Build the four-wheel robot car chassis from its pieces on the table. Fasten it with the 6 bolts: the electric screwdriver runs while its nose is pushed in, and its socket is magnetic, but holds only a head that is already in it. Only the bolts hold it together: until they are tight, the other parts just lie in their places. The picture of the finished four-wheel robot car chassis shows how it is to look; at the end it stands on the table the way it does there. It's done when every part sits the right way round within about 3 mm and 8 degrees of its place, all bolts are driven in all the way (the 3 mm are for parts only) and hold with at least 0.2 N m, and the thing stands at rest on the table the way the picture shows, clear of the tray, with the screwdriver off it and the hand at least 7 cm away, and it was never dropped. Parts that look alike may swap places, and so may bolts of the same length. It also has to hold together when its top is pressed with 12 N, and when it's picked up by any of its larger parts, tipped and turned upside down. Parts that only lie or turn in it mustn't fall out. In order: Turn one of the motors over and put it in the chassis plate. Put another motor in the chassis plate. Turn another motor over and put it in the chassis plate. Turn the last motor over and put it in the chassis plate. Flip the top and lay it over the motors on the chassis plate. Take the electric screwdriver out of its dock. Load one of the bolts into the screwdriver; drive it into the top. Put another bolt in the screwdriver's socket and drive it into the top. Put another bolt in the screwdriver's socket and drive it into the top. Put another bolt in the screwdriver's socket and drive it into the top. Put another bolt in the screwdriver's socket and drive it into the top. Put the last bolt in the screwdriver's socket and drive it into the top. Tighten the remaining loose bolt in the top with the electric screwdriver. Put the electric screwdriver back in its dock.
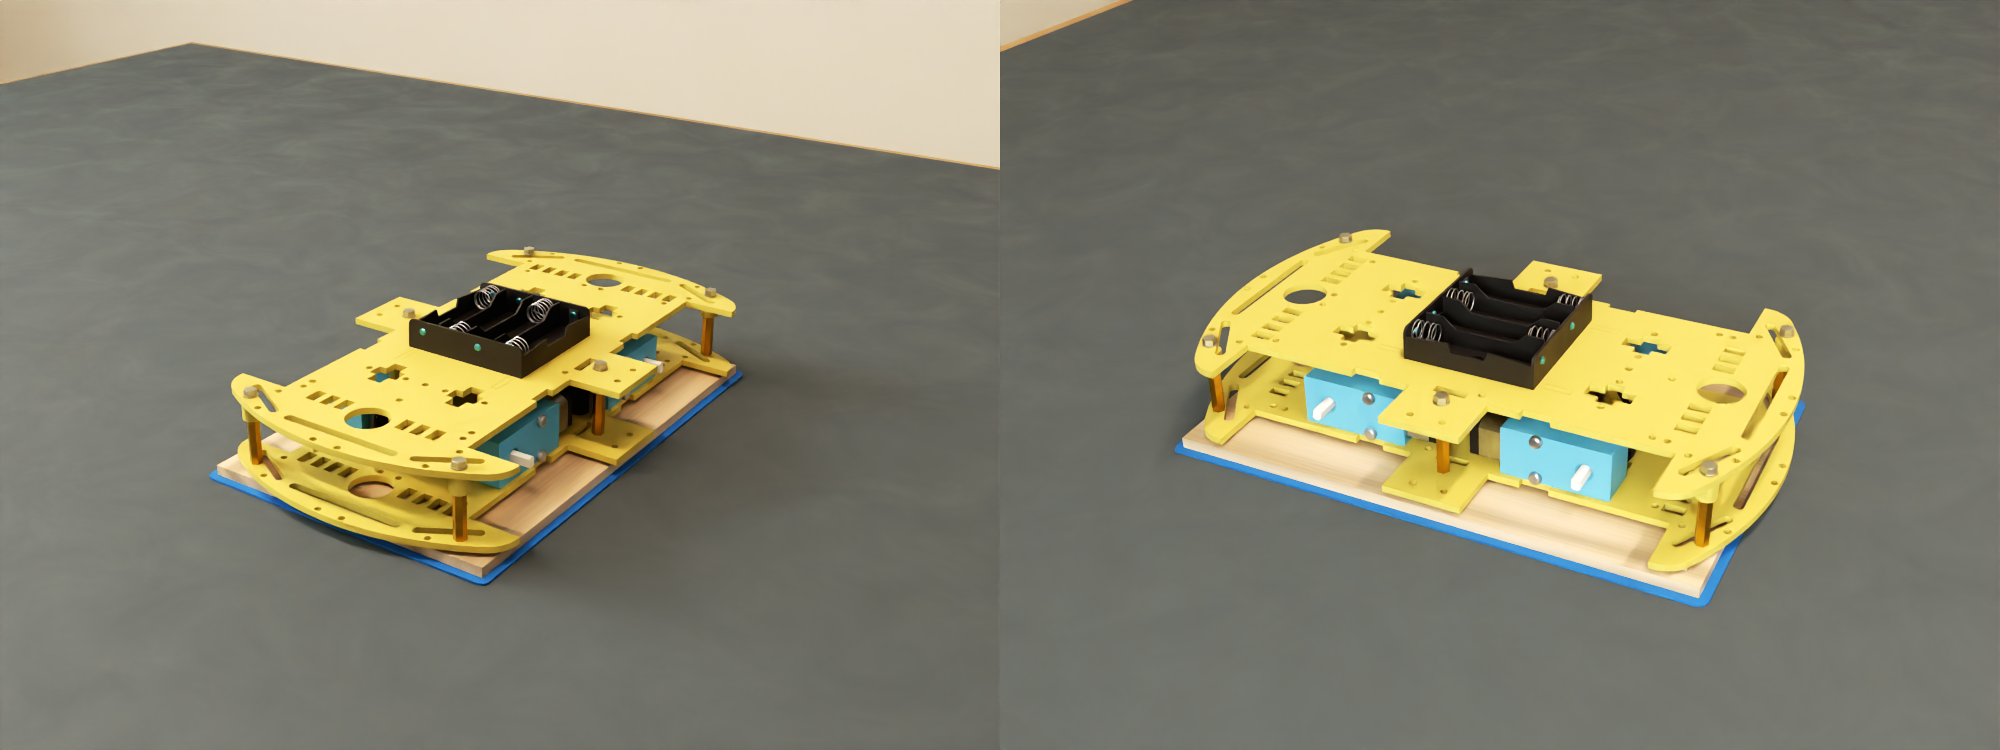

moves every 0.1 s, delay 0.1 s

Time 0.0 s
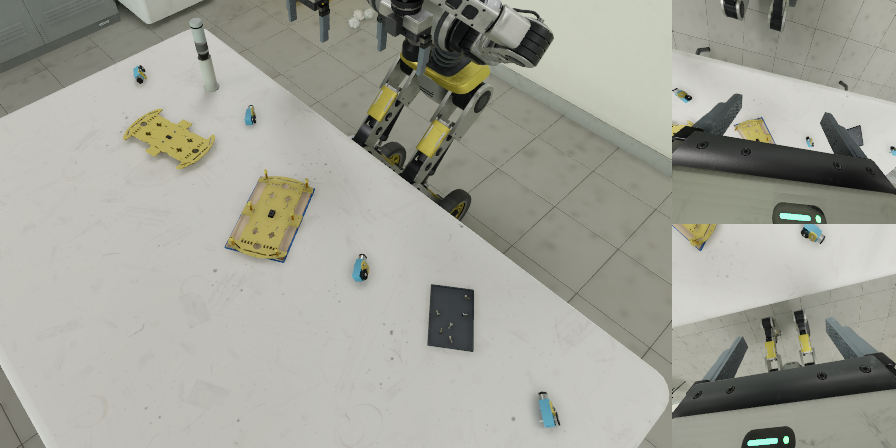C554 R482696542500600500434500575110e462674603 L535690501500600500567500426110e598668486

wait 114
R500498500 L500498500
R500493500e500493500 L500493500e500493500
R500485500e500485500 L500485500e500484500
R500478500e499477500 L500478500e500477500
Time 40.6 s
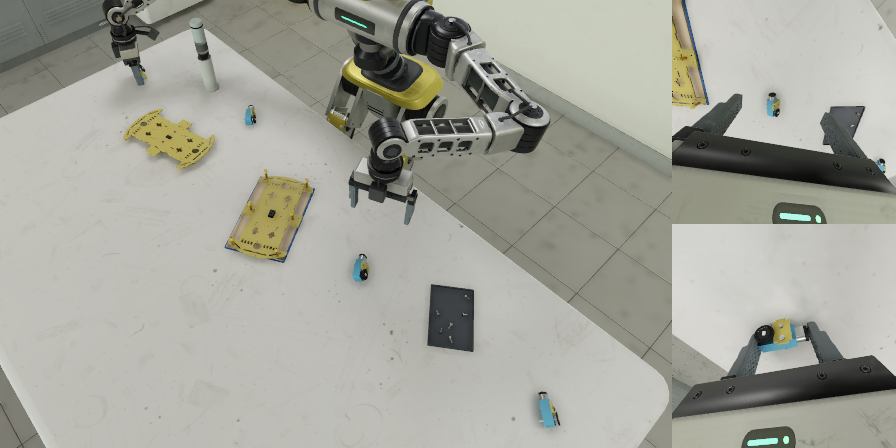C554 R347765587501600498530498405063e409686613 L521729423500600500592500460110e590685442

R500500500500500500490
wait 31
R500497500 L497500502500500502486
R499494500 L493500507501500505500
R499488500 L487499513503499510477
R499480500 L480498519506499516500
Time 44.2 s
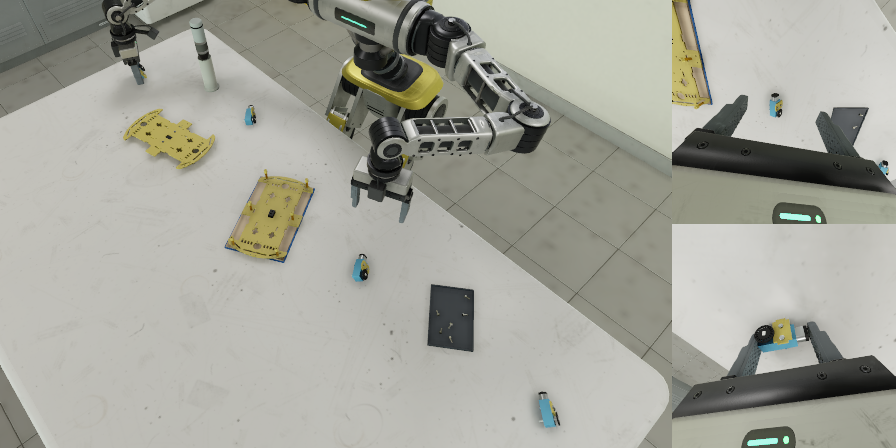C554 R347764587501600498530498405063e410686613 L520729424496600500592504460096e591686442

R500474500 L473497526508499522486
R502469501 L466496533509499526500
R505468500 L462495536510499528486
R508471495500501498500 L462492537510499530500
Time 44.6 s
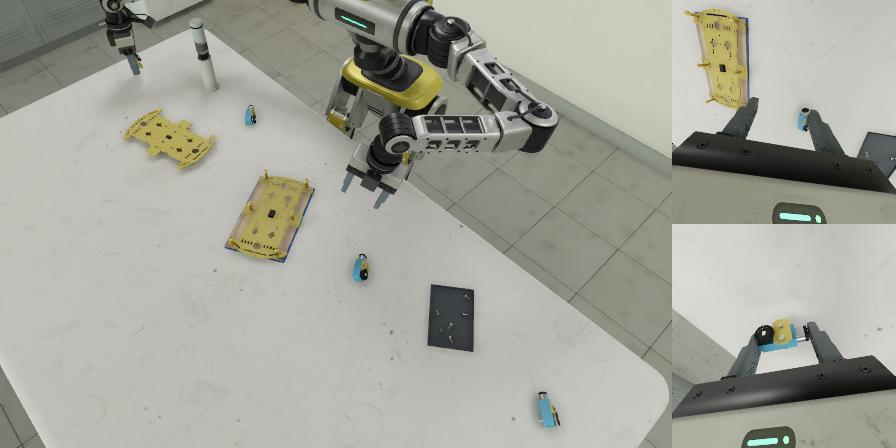C554 R347753587500600498530498405063e411684617 L509728435467594511587534464069e597688444

R515477487501502495500 L463491536510499530486
R523482479501503492500 L465490535510499530500
R530489472500503490500 L465491534510499530489
R536495468500504488500 L466491534510499530500
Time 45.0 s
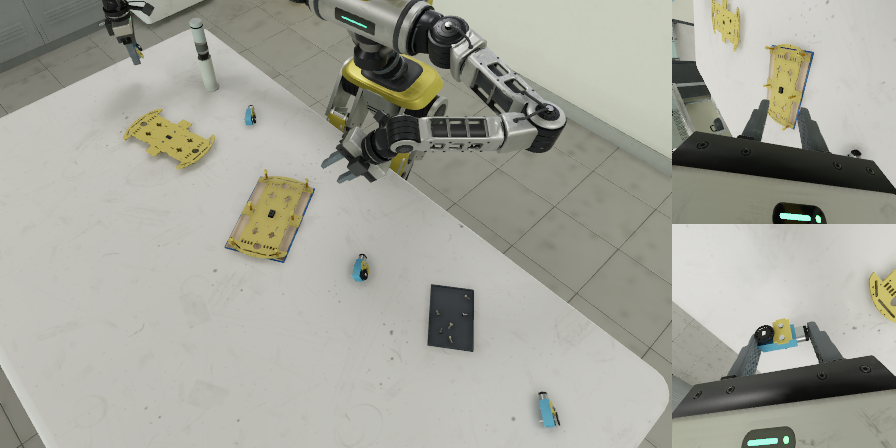C554 R354742580508600498527496404063e412684618 L492724453428565524560576475030e603693449

R540498465500505487500 L467492532509499527500
R540498462500505487500 L469494528508499523500e489518496
R539496461500504487500 L472497523506500517500
R539495462500504486500 L476500516503500510500
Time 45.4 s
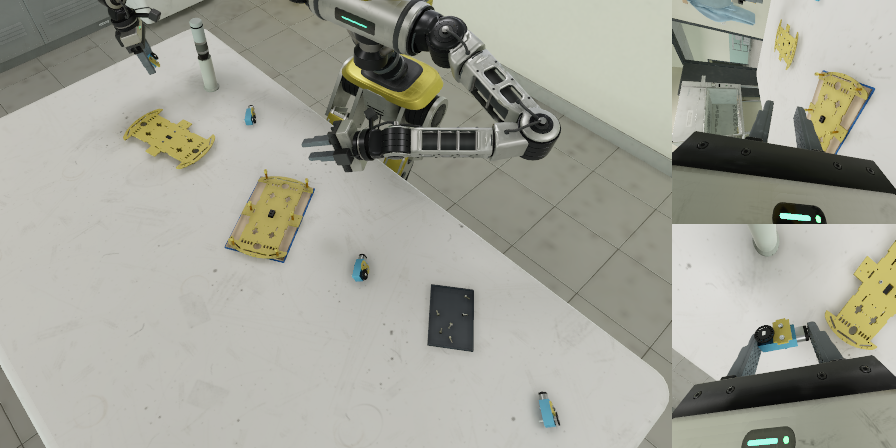C554 R371741565526597497519492402063e410683614 L478721466410531530528595487030e599701447

R540494463499505486500 L482501510502500505500
R540494463499505487500 L488501506
R540494463500505487500e494495484 L493502503500500501500
R540495462500505487500
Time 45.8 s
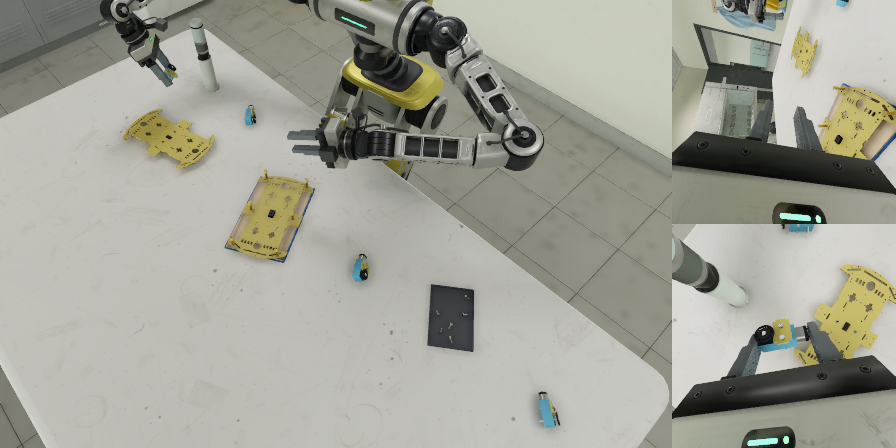C554 R388739548544590494510488401063e407682608 L471721470408524531522597490030e593703445

R540496462500505487500
R540496463500505487500
R539495463500505487500
R538495463499505487500e495498478
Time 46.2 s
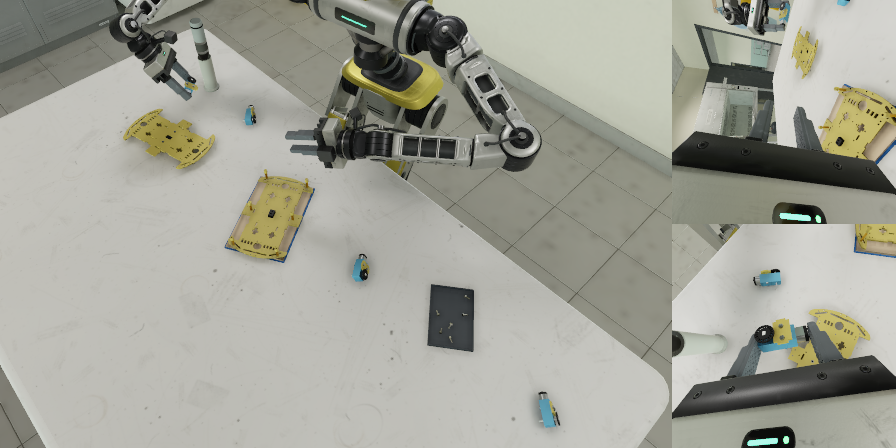C554 R403737534558581491502488401063e405681602 L471721470408524530521597489030e593703445

R537495462499505487500
R536495462500505487500
R537496462500505487500
R539495462499505487500
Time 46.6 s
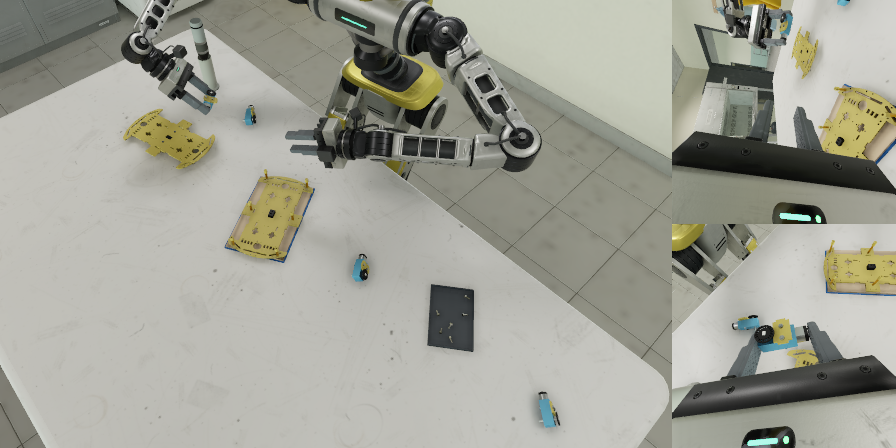C554 R419735518572569486493488401063e403681592 L471721470408524530521597489030e593703445

R540493461499505487500
R539493461500505487500e499504472
R538493462500505487500
R538494463500505487500
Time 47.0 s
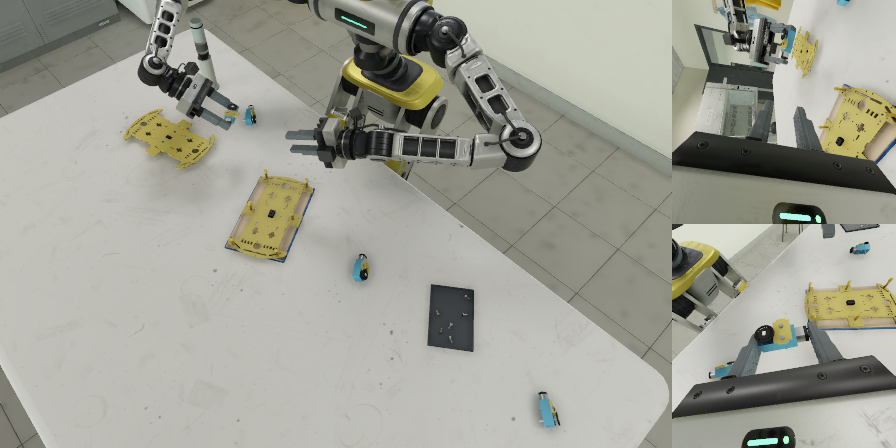C554 R435732501582553481484490402063e402684580 L471721470408524531521597489030e593703445

R539495463500505487500
R539494463499506488500
R537495465499505489500
R531496469500504489500
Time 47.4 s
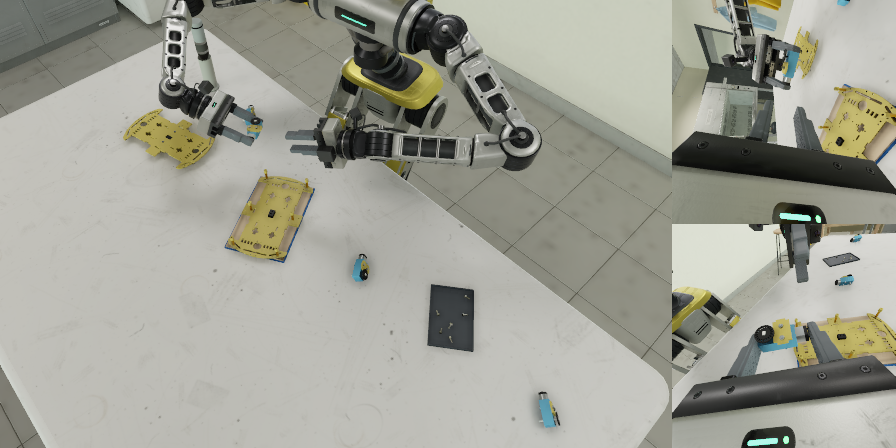C554 R454729483590535474474494404063e403690565 L471721470408524531521597489030e593703445

R523497475500504491500
R515497483499503495500e504505487
R508499491499502497500
hold
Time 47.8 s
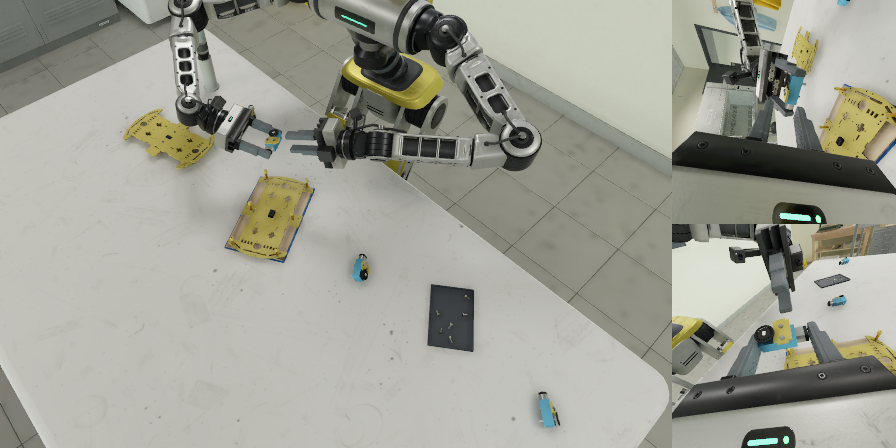C554 R463728474592525470470497405063e405693559 L471721470408524530521597489030e593703445

hold
hold
R500500500
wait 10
L497501501500499500494
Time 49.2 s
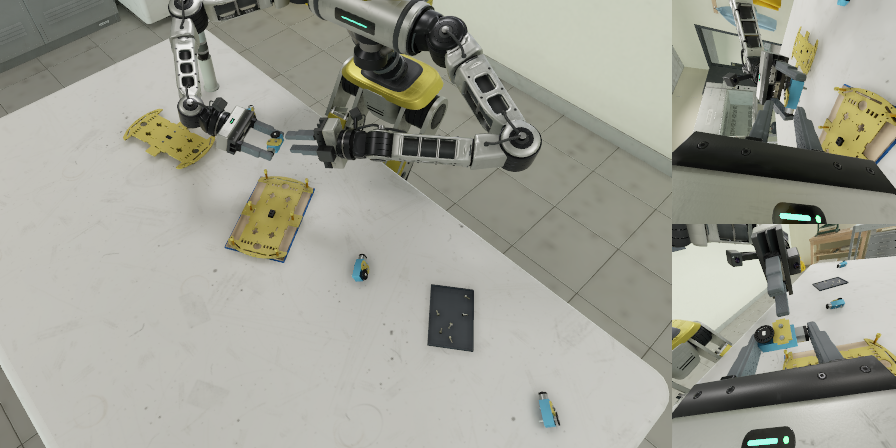C554 R464728473592524469469497405063e405694558 L471721470408524531521597489030e593703445

L493503502
L489504503501499501494
L486506504
L486506505500499500500
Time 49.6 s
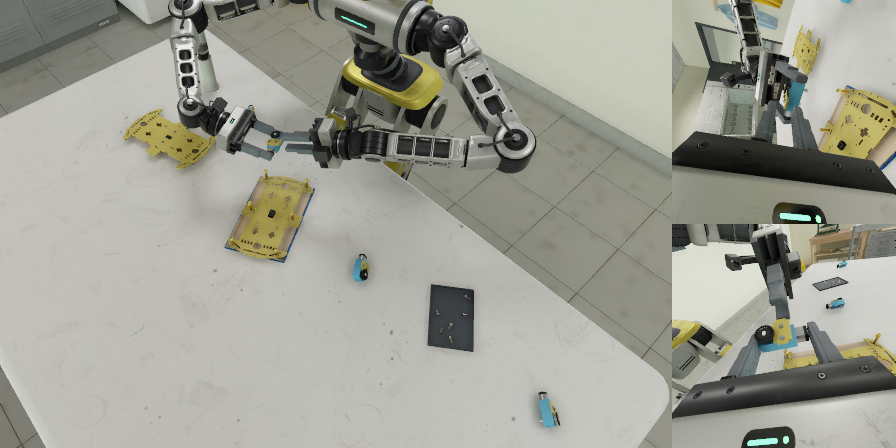C554 R464728473592524469469497405063e405694558 L467723471407523529521597490022e590703444

L489504504500499500500
L494502502
hold
hold
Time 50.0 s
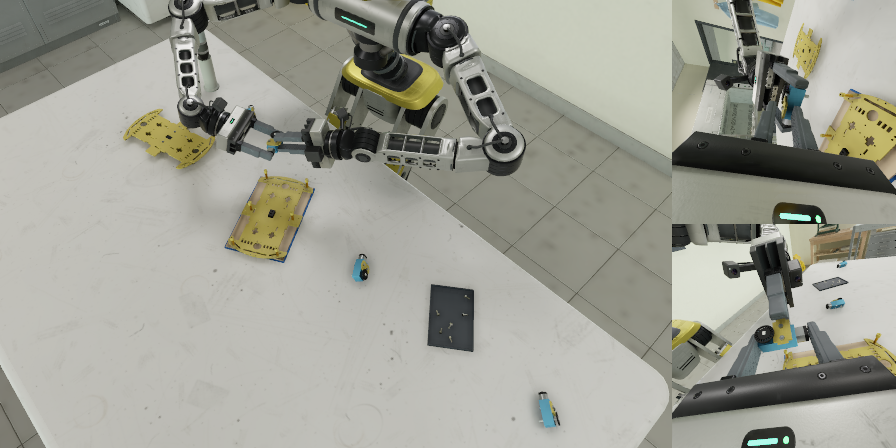C554 R464728473592524469469497405063e405694558 L463724473407522529521597491022e585703442

hold
L500500500
hold
hold
L500500500500500500478
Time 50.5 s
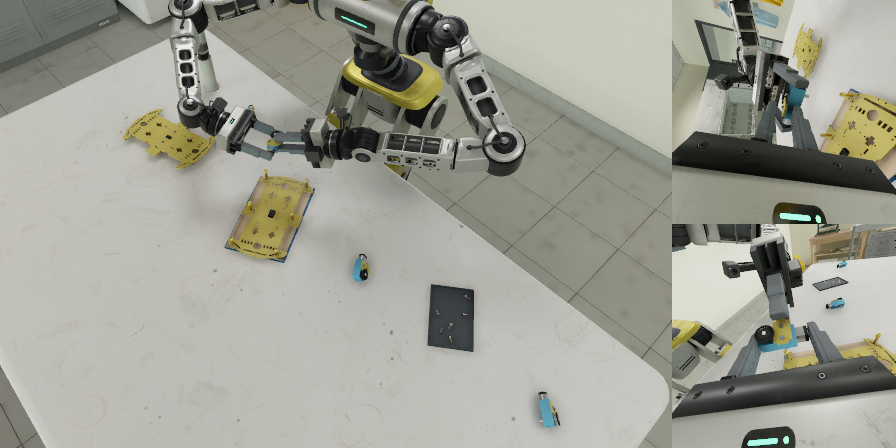C554 R463728473592524469469497405063e405694558 L463724473407523529521597491022e585703442

hold
hold
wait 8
R500500500500500501521
hold
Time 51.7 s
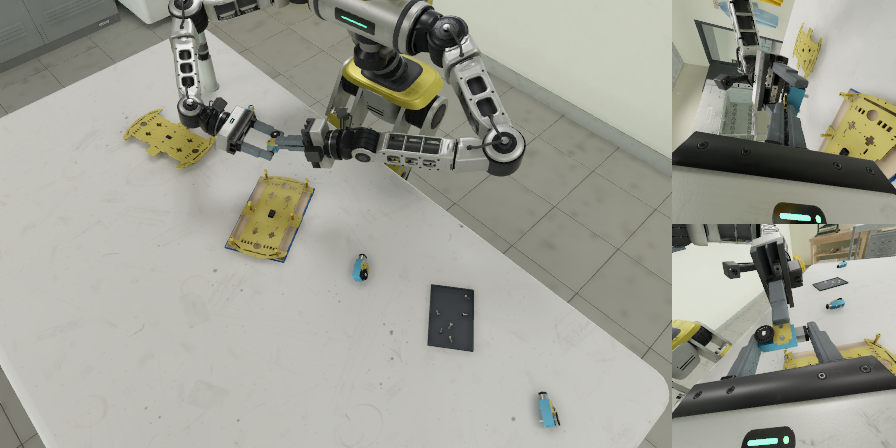C554 R463728473592524469469497405063e405694558 L463724473407523529521597491002e585703442

R500500500500500500500
hold
hold
hold
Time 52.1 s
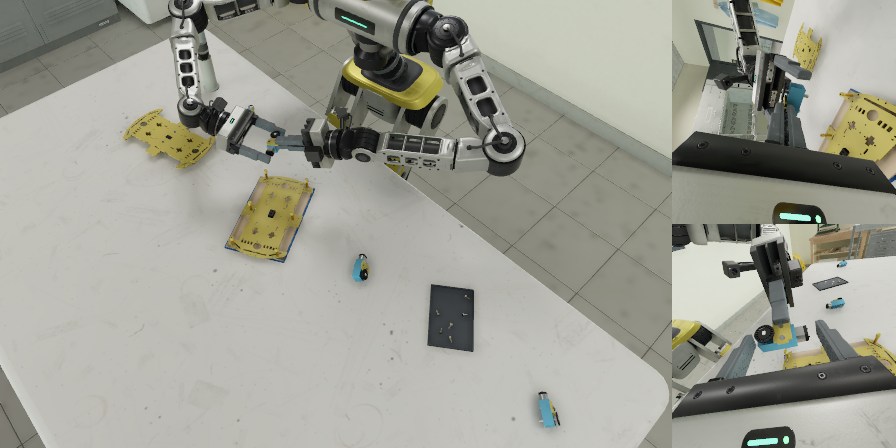C554 R463728473592524469469497405084e405694558 L463724473407523529521597491002e585703442

hold
R499500500
R495498501
R487496503
R480494505499499501500
R476494507496498503500 L501500500
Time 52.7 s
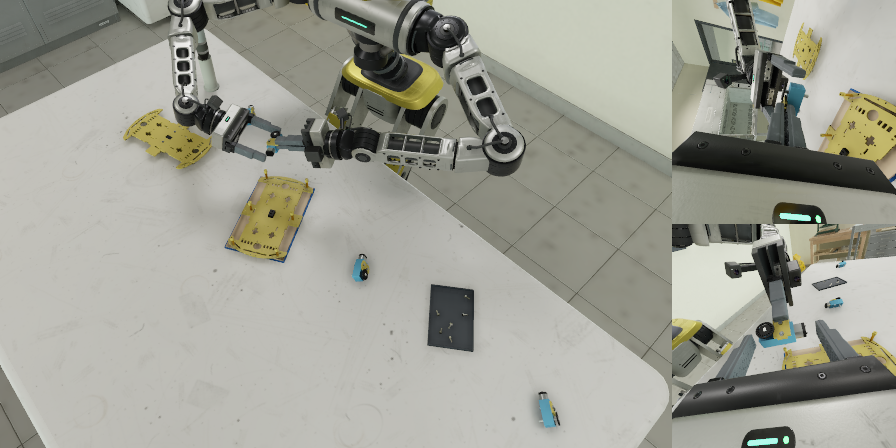C554 R458727474592525470470496405084e405693560 L463724473407523529521597491002e585703442

R475495506492495506500 L504500499500500499500
R475497505487492509500 L508500497499500498500
R477499503482490512500 L509501495498500494500
R478502502478488515500 L508504494498501488500
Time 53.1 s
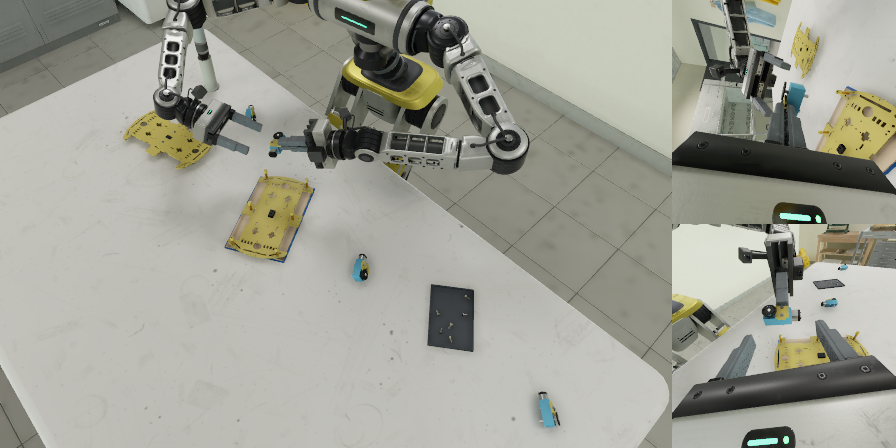C554 R449725476592530473479480404084e404692561 L466725472407525528523597490002e586702442

R479504501476486516500 L505508493497501481500
R480504500476486516500 L500513492495501474500
R480504500476486517500 L496516491494501470500
R478504499476486517500 L495516491494501469500
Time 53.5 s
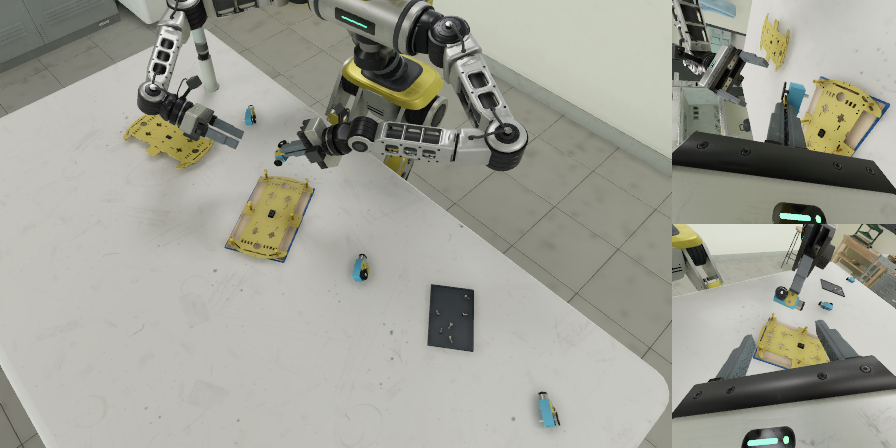C554 R440727477587544479506446416084e405691559 L467729468421554527552584483002e583697440

R477504498476486517500 L496516491494501468500
R478503499476486517500e500493500 L497517490494501467500
R479503500476485516500 L498516490494502468500
R481505502477484515500 L498515489493502468500
